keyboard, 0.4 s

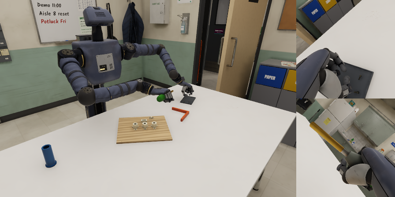R 133 462 952, 52 80 -30, 80 -58 -15, 0, tips 37 65 102, 19 34 73, 5 33 73, -9 29 70, -21 28 68. L 321 575 1335, 13 98 -13, -93 7 -37, 3, tips 18 -34 107, 18 -60 108, 6 -43 74, -10 -40 66, -21 -40 60. Camera 624, 0 41 91, 100 0 0

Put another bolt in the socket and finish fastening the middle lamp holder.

L> d2 f9 s6 q1 x1
